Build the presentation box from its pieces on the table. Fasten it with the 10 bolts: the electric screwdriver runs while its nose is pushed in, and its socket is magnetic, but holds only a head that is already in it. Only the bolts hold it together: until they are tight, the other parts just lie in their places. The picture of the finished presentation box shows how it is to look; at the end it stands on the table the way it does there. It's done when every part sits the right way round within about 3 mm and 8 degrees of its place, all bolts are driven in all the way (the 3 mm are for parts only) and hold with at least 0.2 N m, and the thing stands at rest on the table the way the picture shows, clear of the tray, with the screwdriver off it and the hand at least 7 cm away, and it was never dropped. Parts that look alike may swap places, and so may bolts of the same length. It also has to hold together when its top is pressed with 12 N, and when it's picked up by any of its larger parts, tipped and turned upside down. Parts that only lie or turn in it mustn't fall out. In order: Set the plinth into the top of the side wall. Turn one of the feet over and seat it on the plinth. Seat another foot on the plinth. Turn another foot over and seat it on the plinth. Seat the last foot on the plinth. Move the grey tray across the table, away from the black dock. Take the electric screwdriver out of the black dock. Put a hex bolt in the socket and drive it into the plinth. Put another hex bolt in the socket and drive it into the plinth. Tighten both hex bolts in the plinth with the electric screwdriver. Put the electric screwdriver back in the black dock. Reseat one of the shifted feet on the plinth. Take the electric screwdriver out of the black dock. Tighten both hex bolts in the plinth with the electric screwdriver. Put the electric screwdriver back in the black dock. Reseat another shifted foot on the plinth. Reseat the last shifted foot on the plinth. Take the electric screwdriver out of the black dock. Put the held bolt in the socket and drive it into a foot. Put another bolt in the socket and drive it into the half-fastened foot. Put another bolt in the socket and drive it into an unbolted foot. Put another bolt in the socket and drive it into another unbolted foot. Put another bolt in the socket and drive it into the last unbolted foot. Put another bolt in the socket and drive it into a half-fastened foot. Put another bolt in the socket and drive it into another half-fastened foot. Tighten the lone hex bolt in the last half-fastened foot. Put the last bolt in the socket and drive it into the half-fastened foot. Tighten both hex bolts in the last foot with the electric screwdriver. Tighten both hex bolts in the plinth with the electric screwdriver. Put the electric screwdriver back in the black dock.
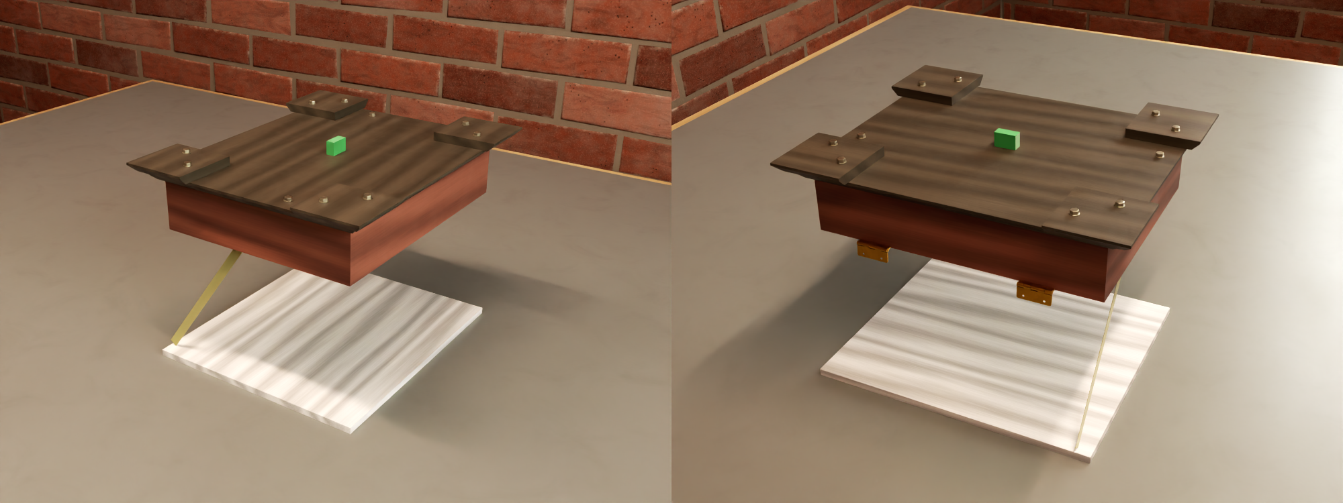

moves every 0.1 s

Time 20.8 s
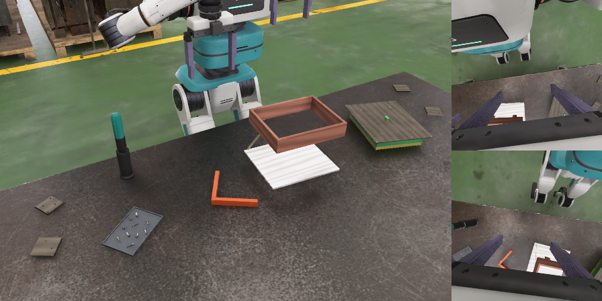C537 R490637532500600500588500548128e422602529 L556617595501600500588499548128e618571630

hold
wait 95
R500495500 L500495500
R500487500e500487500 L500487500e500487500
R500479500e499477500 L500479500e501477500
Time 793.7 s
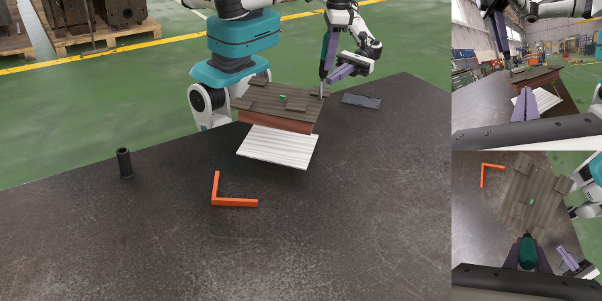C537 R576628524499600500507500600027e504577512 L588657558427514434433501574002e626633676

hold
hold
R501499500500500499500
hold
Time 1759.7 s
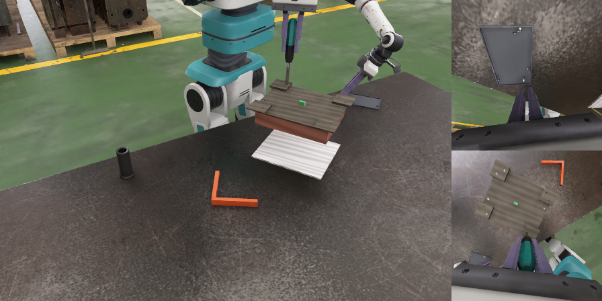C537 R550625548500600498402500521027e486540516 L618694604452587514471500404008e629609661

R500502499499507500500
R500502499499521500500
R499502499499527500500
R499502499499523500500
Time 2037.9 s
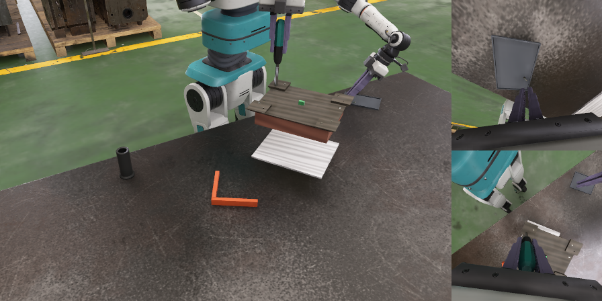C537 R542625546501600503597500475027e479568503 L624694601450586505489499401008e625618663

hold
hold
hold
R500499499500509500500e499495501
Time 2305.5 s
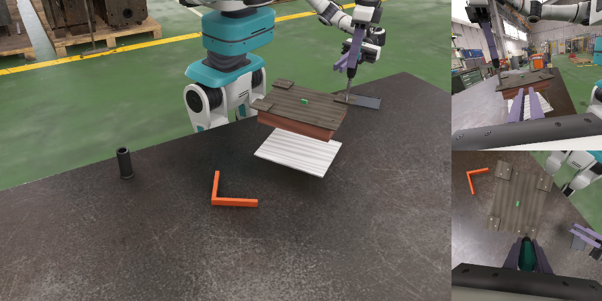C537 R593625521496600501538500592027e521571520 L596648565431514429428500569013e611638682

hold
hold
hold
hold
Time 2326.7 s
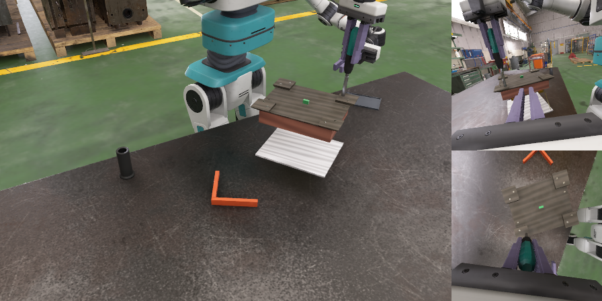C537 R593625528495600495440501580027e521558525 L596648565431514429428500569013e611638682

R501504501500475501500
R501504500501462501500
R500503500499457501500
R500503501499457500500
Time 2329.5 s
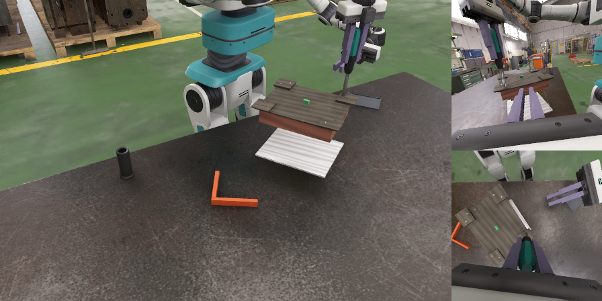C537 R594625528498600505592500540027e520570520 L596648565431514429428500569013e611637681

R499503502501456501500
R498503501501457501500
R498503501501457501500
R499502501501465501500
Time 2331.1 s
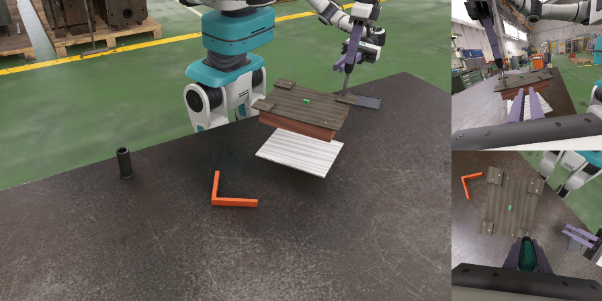C537 R593625528494600502541500591027e523571522 L596648565431514429428500569013e611637681

hold
hold
hold
hold
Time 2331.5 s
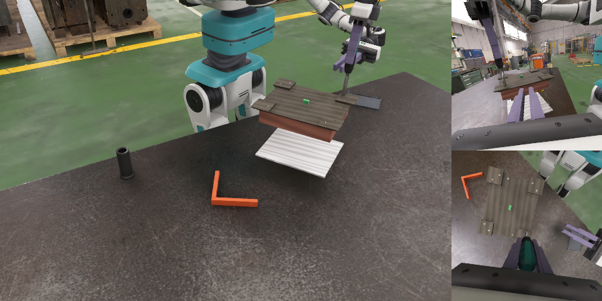C537 R593625528494600502541500591027e523571522 L596648565431514429428500569013e611637681

hold
hold
hold
hold
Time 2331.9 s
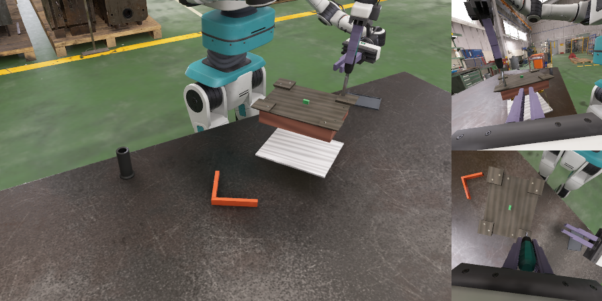C537 R593625528494600502541500591027e523571522 L596648565431514429428500569013e611637681

hold
hold
hold
hold
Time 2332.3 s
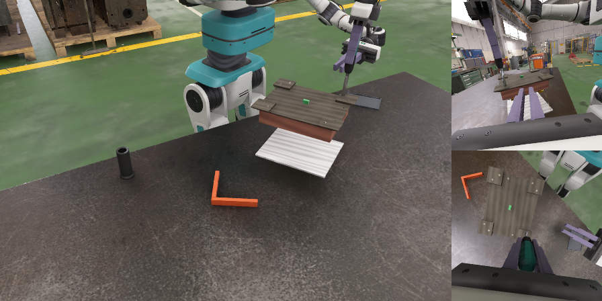C537 R593625528494600502541500591027e523571522 L596648565431514429428500569013e611637681

hold
hold
hold
hold
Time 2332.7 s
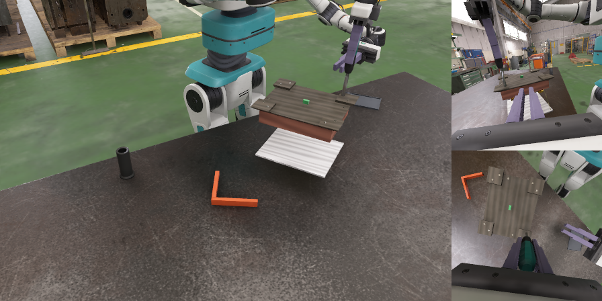C537 R593625528494600502541500591027e523571522 L596648565431514429428500569013e611637681

hold
hold
hold
hold
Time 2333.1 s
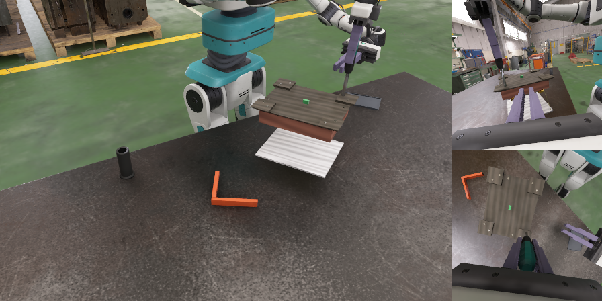C537 R593625528494600502541500591027e523571522 L596648565431514429428500569013e611637681

hold
hold
hold
hold
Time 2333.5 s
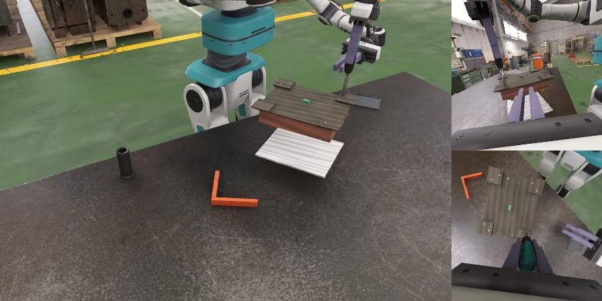C537 R593625528494600502541500591027e523571522 L596648565431514429428500569013e611637681

hold
hold
hold
hold
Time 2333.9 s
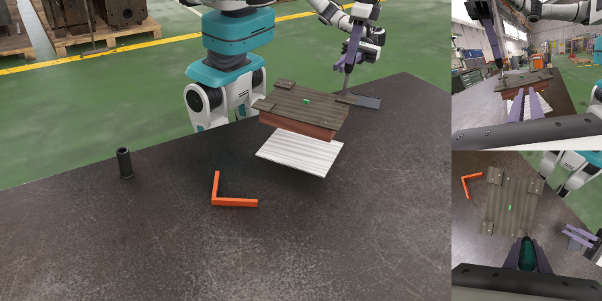C537 R593625528494600502541500591027e523571522 L596648565431514429428500569013e611637681

hold
hold
hold
hold
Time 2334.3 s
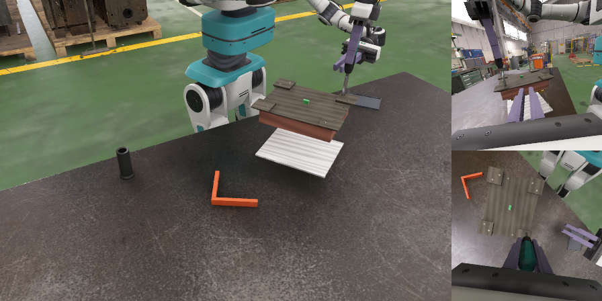C537 R593625528494600502541500591027e523571522 L596648565431514429428500569013e611637681

hold
hold
hold
hold
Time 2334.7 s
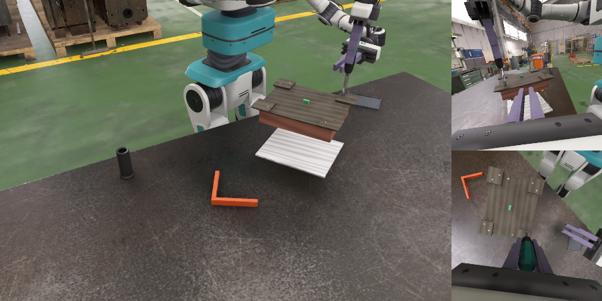C537 R593625528494600502541500591027e523571522 L596648565431514429428500569013e611637681

hold
hold
hold
hold
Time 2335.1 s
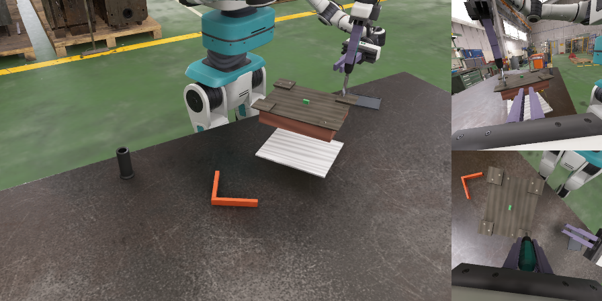C537 R593625528494600502541500591027e523571522 L596648565431514429428500569013e611637681

hold
hold
hold
hold
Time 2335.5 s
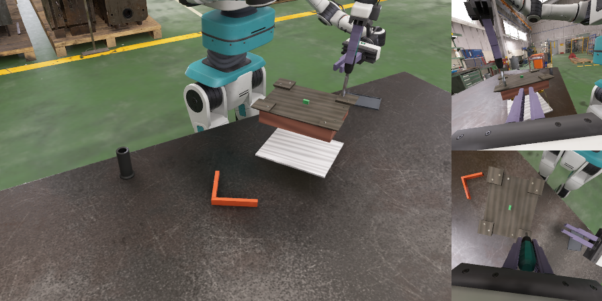C537 R593625528494600502541500591027e523571522 L596648565431514429428500569013e611637681

hold
hold
hold
hold
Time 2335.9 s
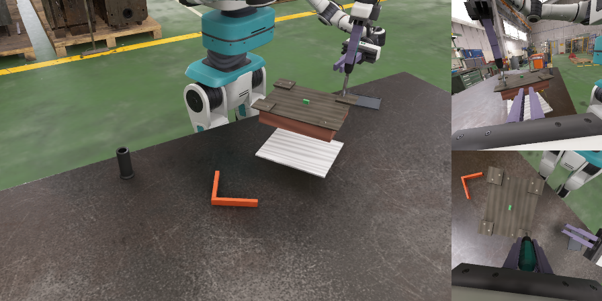C537 R593625528494600502541500591027e523571522 L596648565431514429428500569013e611637681

hold
hold
hold
hold
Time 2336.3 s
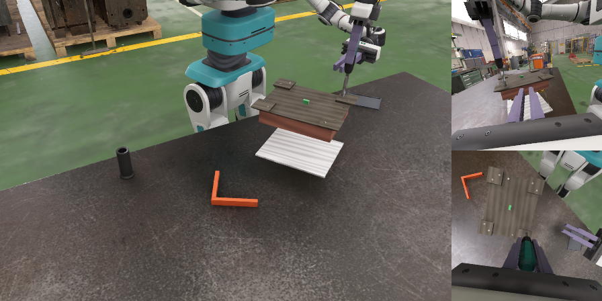C537 R593625528494600502541500591027e523571522 L596648565431514429428500569013e611637681

hold
hold
hold
hold
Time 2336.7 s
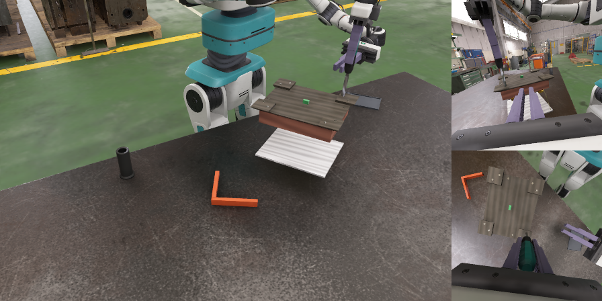C537 R593625528494600502541500591027e523571522 L596648565431514429428500569013e611637681

hold
hold
hold
hold
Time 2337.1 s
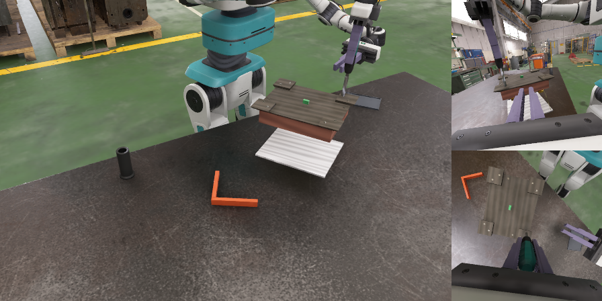C537 R593625528494600502541500591027e523571522 L596648565431514429428500569013e611637681

hold
hold
hold
hold
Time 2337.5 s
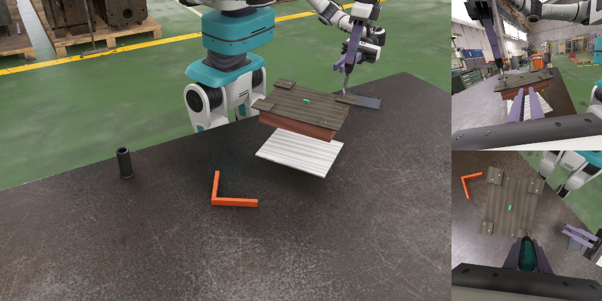C537 R593625528494600502541500591027e523571522 L596648565431514429428500569013e611637681

hold
hold
hold
hold
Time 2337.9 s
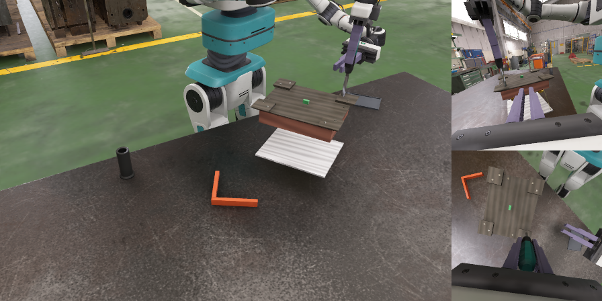C537 R593625528494600502541500591027e523571522 L596648565431514429428500569013e611637681

hold
hold
hold
hold
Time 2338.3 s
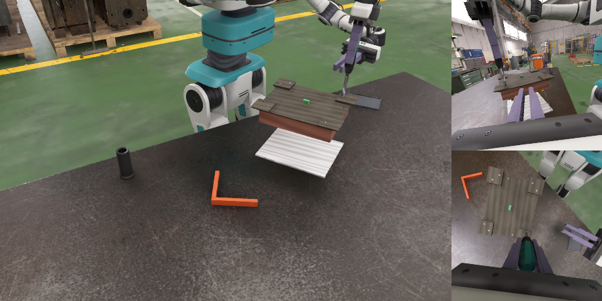C537 R593625528494600502541500591027e523571522 L596648565431514429428500569013e611637681

hold
hold
hold
hold
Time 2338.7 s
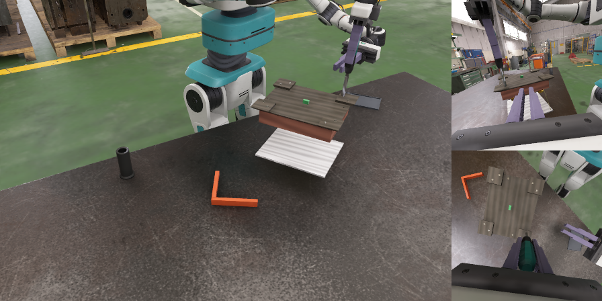C537 R593625528494600502541500591027e523571522 L596648565431514429428500569013e611637681

hold
hold
hold
hold
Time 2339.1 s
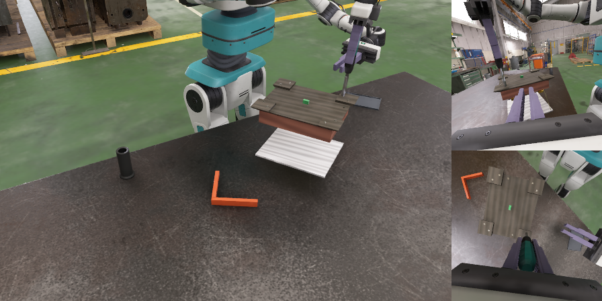C537 R593625528494600502541500591027e523571522 L596648565431514429428500569013e611637681

hold
hold
hold
hold
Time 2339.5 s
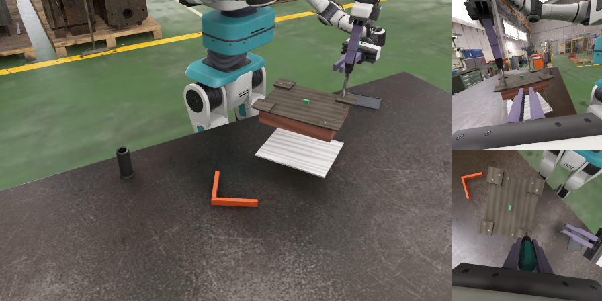C537 R593625528494600502541500591027e523571522 L596648565431514429428500569013e611637681

hold
hold
hold
hold
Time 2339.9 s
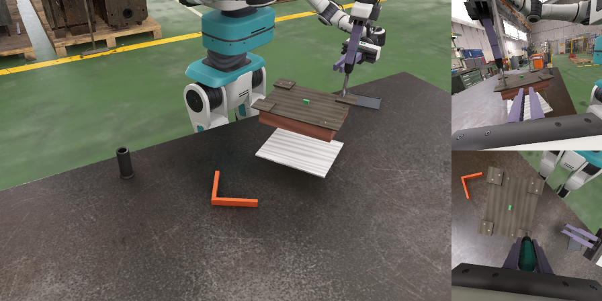C537 R593625528494600502541500591027e523571522 L596648565431514429428500569013e611637681

hold
hold
hold
hold
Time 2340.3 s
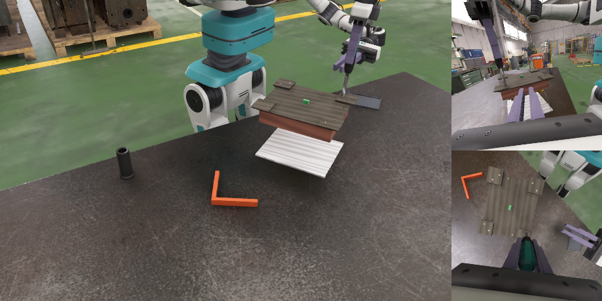C537 R593625528494600502541500591027e523571522 L596648565431514429428500569013e611637681

hold
hold
hold
hold
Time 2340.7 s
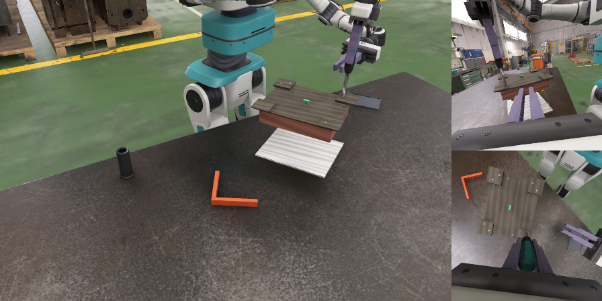C537 R593625528494600502541500591027e523571522 L596648565431514429428500569013e611637681

hold
hold
hold
hold
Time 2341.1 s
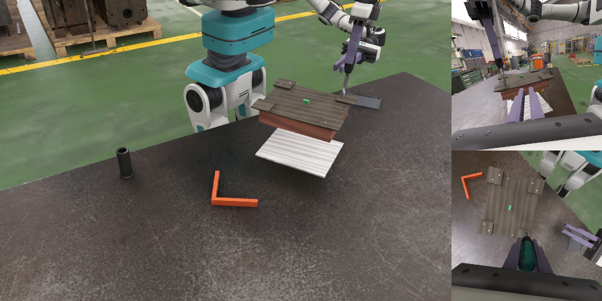C537 R593625528494600502541500591027e523571522 L596648565431514429428500569013e611637681

hold
hold
hold
hold
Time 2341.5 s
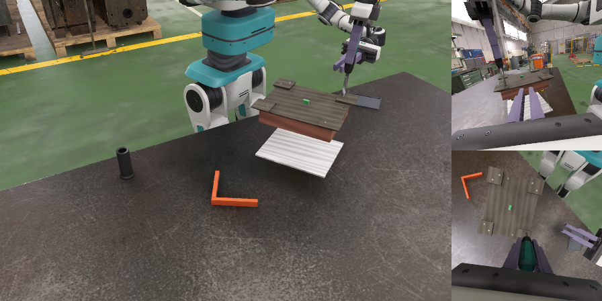C537 R593625528494600502541500591027e523571522 L596648565431514429428500569013e611637681

hold
hold
hold
hold
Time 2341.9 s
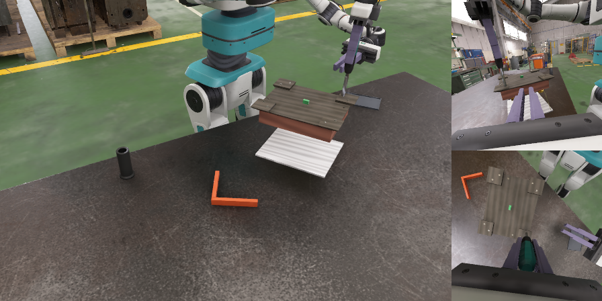C537 R593625528494600502541500591027e523571522 L596648565431514429428500569013e611637681

hold
hold
hold
hold
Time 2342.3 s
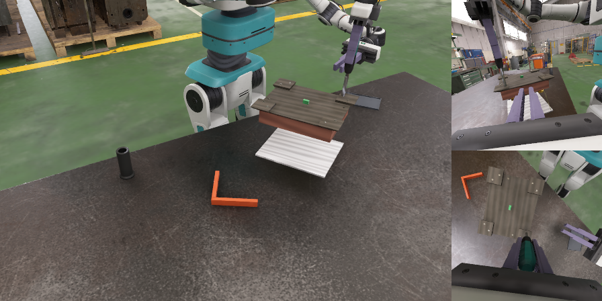C537 R593625528494600502541500591027e523571522 L596648565431514429428500569013e611637681

hold
hold
hold
hold
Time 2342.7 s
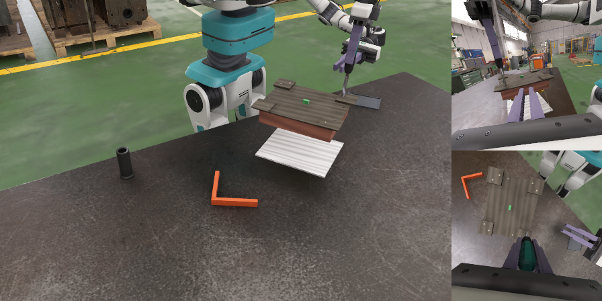C537 R593625528494600502541500591027e523571522 L596648565431514429428500569013e611637681

hold
hold
hold
hold
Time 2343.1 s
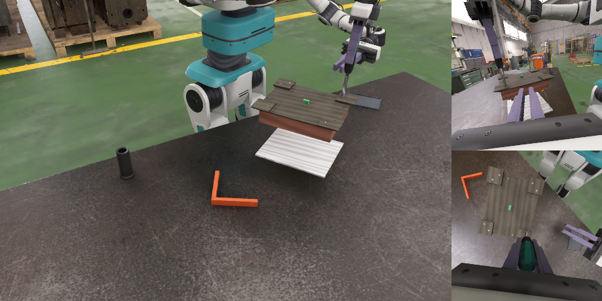C537 R593625528494600502541500591027e523571522 L596648565431514429428500569013e611637681

hold
hold
hold
hold
